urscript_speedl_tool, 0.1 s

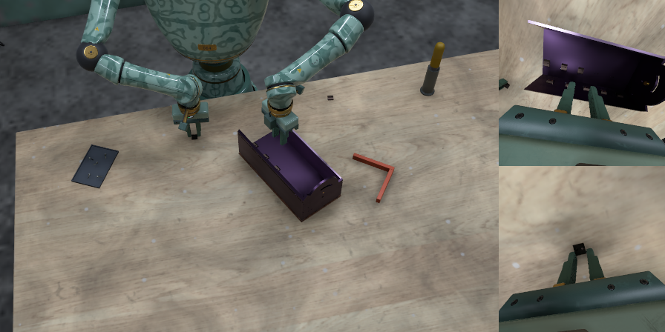R -229 1607 1294, 0 100 0, -100 0 -7, 20. L 43 1450 1145, 0 100 -1, 59 0 -81, 26. Base. Camera 1621, -2 81 58, 100 3 0

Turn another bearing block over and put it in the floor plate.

speedl(in_tool([0.006, -0.001, 0.001, 0.00, 0.00, 0.00]), a=5) # right
rq_move(231) # right
speedl(in_tool([0.000, 0.000, 0.000, 0.00, 0.00, 0.00]), a=5) # left
rq_move(194) # left
set_base([0.000, 0.000, 0.00])
